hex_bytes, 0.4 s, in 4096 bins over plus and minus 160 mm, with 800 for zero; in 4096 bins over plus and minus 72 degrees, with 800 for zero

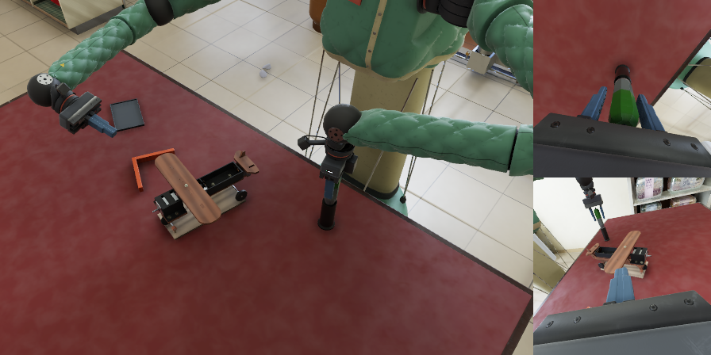R -410 840 919, 85 34 -41, -43 0 -90, 0. L 171 893 777, 0 100 0, 44 0 90, 52. Camera 1057, 0 74 67, 100 0 0

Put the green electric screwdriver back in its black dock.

8007FB7F7800800800D5F80B7F5703800800800862
